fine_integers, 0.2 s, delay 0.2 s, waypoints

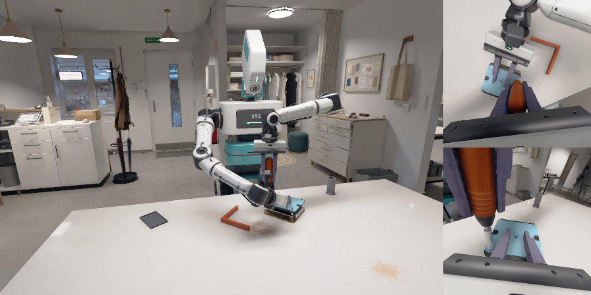R 409 45 65, -60 67 -44, 75 66 0, 35. L 393 -23 165, 0 0 -100, -31 -95 0, 31. Base. Camera 1289 -387 535, -96 17 -24, 18 98 -2
40933,4453,6500,-8443,-18840,-5335,3536,39300,-2257,16465,-30985,5002,-11,3094,0,0,0

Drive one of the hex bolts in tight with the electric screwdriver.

40917,4284,5636,-8570,-18993,-5224,3538,39343,-2174,15803,-30998,4902,53,2089,26,5,4
